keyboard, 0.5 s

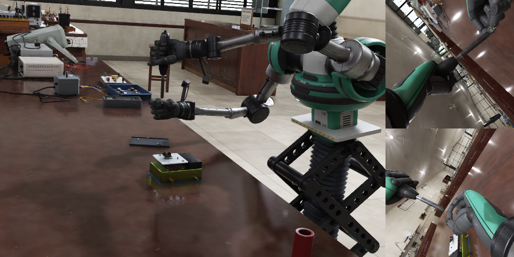R -78 358 1629, 5 -24 -97, -100 0 -5, 0, tips 18 40 106, 19 53 108, 7 45 64, -10 42 57, -22 41 52. L -135 204 1602, -89 10 -44, 43 -15 -89, 0, tips 35 -64 103, 20 -40 66, 5 -39 66, -10 -34 61, -22 -33 59. Base. Camera 540, 2 26 97, 100 -8 0

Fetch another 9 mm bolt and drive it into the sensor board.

R> a1 r4 s2 e2 L> little 2 0 0
